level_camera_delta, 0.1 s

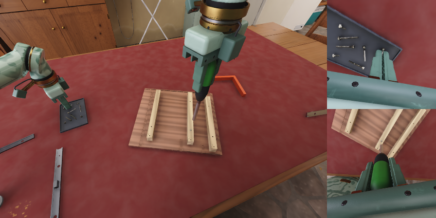R 92 210 255, 1 100 -1, 79 0 61, 30. L -397 435 384, 0 100 0, -68 0 73, 2. Base. Head -8 50. Camera 1210, 0 77 64, 100 0 0

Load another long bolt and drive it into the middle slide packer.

R493498501499504505490 L500499500500500500498 B500500500 E501500
